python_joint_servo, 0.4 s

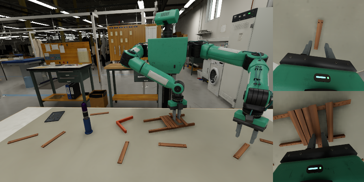R joints 87 -2 -116 83 -92 63 -123, 526 115 50, 2 1 -100, -49 87 0, 20. L joints 77 49 -93 70 86 -74 -17, 681 429 77, 0 0 -100, -62 -78 0, 45. Torso joints 654. Base. Camera 1326 107 515, -90 -29 -33, -30 95 -4
right.servo_j([1.515, -0.034, -2.024, 1.441, -1.598, 1.101, -2.153])
right.gripper.move(0.020)
left.servo_j([1.335, 0.859, -1.622, 1.223, 1.501, -1.300, -0.294])
left.gripper.move(0.045)
torso.move(0.654)
base.move(0.000, 0.000, 0.000)

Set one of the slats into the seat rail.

right.servo_j([1.493, -0.044, -2.033, 1.413, -1.600, 1.099, -2.166])
right.gripper.move(0.015)
